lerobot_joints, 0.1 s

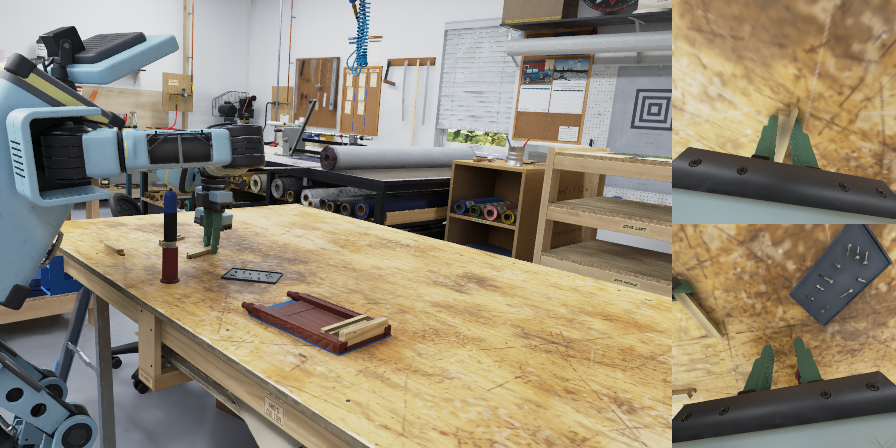R joints 126 24 -101 101 -86 81 72, 485 -74 107, -1 0 -100, 7 -100 0, 28. L joints 112 15 -98 71 84 -83 -102, 578 93 15, -3 9 -100, 34 -94 -10, 18. Torso joints 368. Base. Camera -291 -1409 447, 67 72 -19, 74 -67 6
{"right_j1.pos": 125.6, "right_j2.pos": 24.1, "right_j3.pos": -101.1, "right_j4.pos": 101.0, "right_j5.pos": -85.9, "right_j6.pos": 80.7, "right_j7.pos": 71.9, "right_grip.pos": 26, "left_j1.pos": 111.8, "left_j2.pos": 15.2, "left_j3.pos": -98.0, "left_j4.pos": 71.3, "left_j5.pos": 84.4, "left_j6.pos": -83.1, "left_j7.pos": -102.4, "left_grip.pos": 16, "t1.pos": 368.0, "forward.pos": 0.0, "left.pos": 0.0, "turn_left.pos": 0.0}

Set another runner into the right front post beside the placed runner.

{"right_j1.pos": 125.6, "right_j2.pos": 24.5, "right_j3.pos": -100.9, "right_j4.pos": 101.3, "right_j5.pos": -85.8, "right_j6.pos": 80.5, "right_j7.pos": 71.7, "right_grip.pos": 33, "left_j1.pos": 111.9, "left_j2.pos": 15.2, "left_j3.pos": -97.9, "left_j4.pos": 71.4, "left_j5.pos": 84.4, "left_j6.pos": -83.2, "left_j7.pos": -102.4, "left_grip.pos": 0, "t1.pos": 368.0, "forward.pos": 0.0, "left.pos": -0.1, "turn_left.pos": 0.0}
